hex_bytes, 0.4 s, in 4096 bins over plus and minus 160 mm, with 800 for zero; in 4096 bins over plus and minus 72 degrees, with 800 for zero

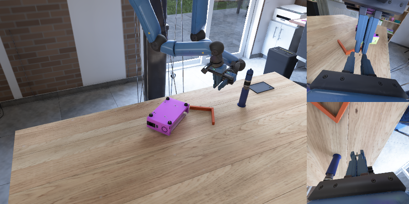R 364 655 1163, 21 96 18, -68 1 74, 6. L 373 690 1169, -70 30 -65, -69 0 73, 22. Base. Camera 1547, 0 56 83, 100 0 0

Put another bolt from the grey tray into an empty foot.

8EA8917648037F782CFFF73D74260979F77E952D79800800800
